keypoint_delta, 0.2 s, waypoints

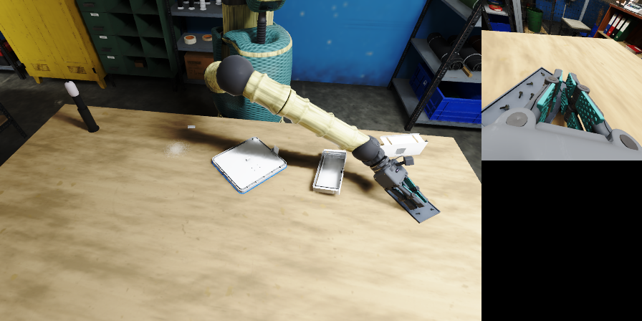R 558 704 474, 66 44 -61, -68 0 -74, 10. Base. Camera 750, 0 73 68, 100 1 0

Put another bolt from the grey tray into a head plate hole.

R501505500502501502502501502 B500500500
